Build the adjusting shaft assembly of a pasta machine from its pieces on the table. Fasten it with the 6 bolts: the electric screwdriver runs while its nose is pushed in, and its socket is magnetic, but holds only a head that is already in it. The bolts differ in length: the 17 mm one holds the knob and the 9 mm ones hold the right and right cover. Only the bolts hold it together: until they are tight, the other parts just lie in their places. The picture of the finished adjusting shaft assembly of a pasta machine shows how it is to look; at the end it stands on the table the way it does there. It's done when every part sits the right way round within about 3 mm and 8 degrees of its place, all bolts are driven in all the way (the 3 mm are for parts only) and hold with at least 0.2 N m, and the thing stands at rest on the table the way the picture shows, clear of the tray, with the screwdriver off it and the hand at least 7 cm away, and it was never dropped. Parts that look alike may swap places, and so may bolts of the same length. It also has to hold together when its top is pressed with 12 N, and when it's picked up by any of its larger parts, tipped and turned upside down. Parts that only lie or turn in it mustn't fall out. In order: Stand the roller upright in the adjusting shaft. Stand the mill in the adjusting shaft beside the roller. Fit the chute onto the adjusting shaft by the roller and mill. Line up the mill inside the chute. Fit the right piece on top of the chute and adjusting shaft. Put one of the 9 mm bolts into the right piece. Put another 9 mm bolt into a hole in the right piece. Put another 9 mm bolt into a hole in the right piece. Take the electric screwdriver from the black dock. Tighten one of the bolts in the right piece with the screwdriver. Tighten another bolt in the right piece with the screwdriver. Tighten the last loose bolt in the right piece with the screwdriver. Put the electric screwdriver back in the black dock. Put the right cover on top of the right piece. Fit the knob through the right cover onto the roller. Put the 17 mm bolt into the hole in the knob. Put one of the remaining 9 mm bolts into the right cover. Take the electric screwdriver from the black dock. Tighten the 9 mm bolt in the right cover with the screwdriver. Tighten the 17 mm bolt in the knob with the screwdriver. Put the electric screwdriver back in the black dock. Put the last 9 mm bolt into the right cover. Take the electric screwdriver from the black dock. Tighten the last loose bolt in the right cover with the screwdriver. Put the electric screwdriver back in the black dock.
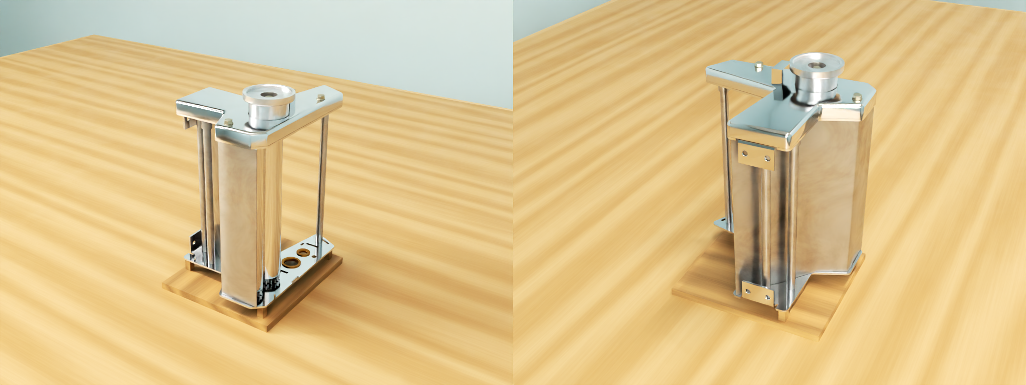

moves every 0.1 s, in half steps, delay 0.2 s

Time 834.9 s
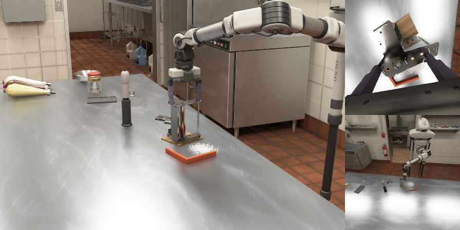C517 R510622675500600499592500539099e580538624

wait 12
R500502500
hold
R502502500
R502502500
R500500500
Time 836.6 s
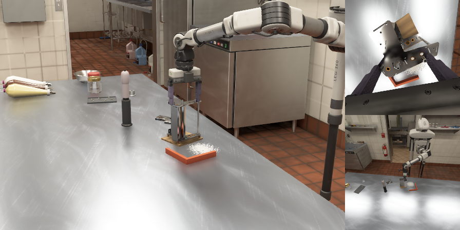C517 R510623675500600499592500540099e580538624

R500498500
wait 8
R502500500
R502502500
hold
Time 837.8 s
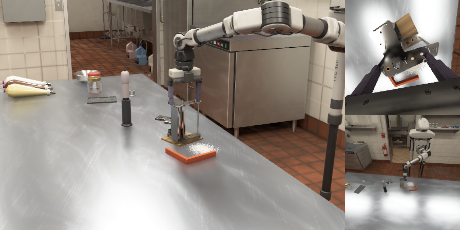C517 R510623675500600499592500540099e580538624

R502502500500500498500
hold
hold
hold
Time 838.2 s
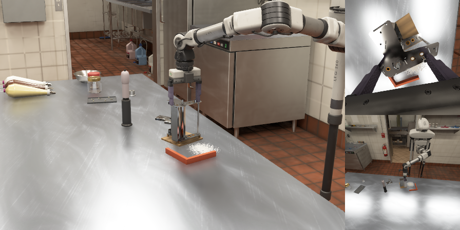C517 R510623675500600499592500540099e580538624

hold
hold
hold
hold
R502502500
R502504500
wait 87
R502506500502498498500
R500506500502496498500
R500506500500494498500
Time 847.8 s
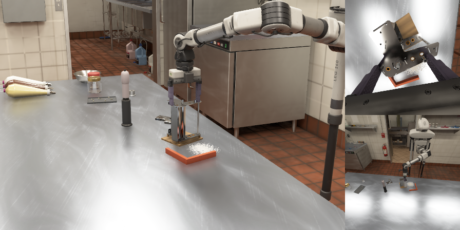C517 R510623675500600499592500540099e580538624

R500506500500492498500
R502504500500490498500
R502506500500490498500
R500506500500492498500
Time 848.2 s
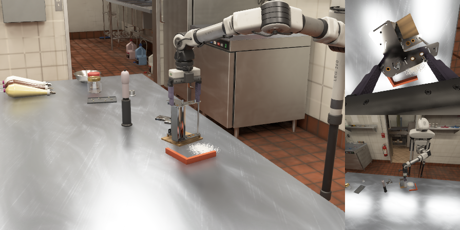C517 R510623675500600499590500544099e580538624

R500506500502492498500
R500504500502490498500
R502506500500490500500
R502506500500492500500
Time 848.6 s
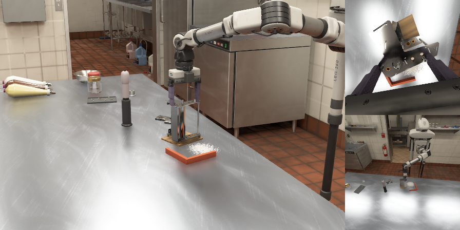C517 R510623675501600499587500549099e580538625

hold
hold
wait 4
Re498492508
hold
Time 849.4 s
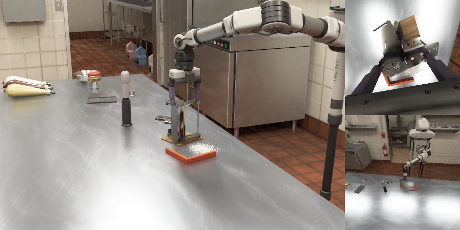C517 R510623675500600499585501553099e580538625

hold
hold
hold
hold
hold
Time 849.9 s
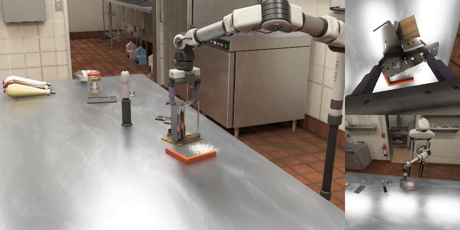C517 R510623675500600499585501553099e580536626

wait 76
R502504500
hold
hold
R502502500
hold
R502500500
hold
hold
R502498500500504498500
R502498500500508498500
R502500500500508500500
R502500500500508500500
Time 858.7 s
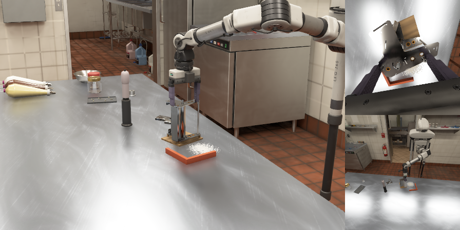C517 R510623675501600499585500552099e580536626

R502500500500508498500
R500500500500508498500
R502500500500508500500
R502500498502508500500
